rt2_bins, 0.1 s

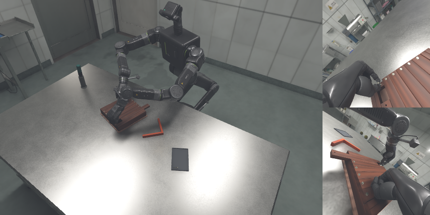R 572 75 36, 22 28 -93, 60 72 36, 0, tips 34 68 98, 21 43 63, 5 40 64, -10 38 59, -22 37 55. L 720 222 59, 0 0 -100, -100 -9 0, 0, tips 12 -37 124, 18 -53 125, 7 -45 70, -10 -41 62, -22 -41 56. Base. Camera 1042 1152 1059, -43 -59 -68, -81 59 1

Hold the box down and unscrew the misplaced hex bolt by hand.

0 128 128 128 128 128 128 255 128 128 128 128 128 128 128 128 128 128 128 128 128 128 128 128 128 128 128 128 128 255 128 128 128 127 128 128 128 128 128 128 128 128 128 128 128 128 128 128
